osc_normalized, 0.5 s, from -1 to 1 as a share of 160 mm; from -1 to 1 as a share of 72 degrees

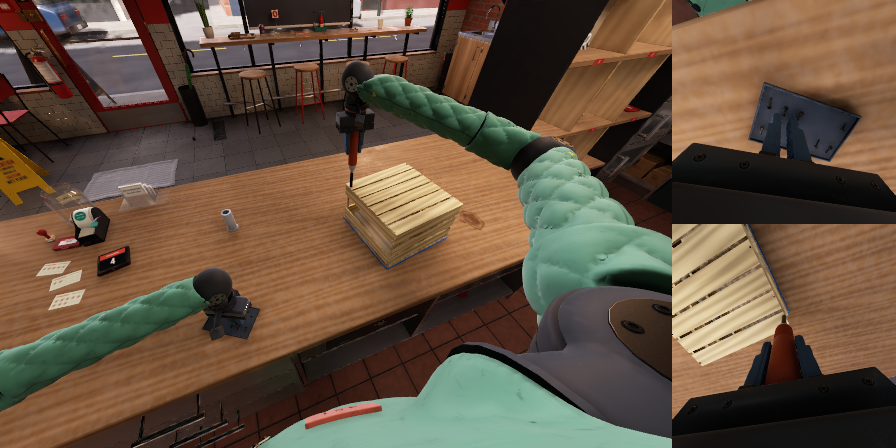R 808 -354 1109, 0 0 -100, 7 100 0, 31. L 517 140 789, 0 0 -100, 45 89 0, 9. Base. Head -21 46. Camera 138 -30 1523, 64 -25 -72, -36 -93 0

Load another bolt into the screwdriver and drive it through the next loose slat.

[0.001, -0.002, -0.016, 0.000, 0.000, 0.000, 0.62, -0.001, -0.001, -0.069, 0.000, 0.000, -0.003, 0.82, 0.000, 0.000, 0.000, 0.000, 0.000]
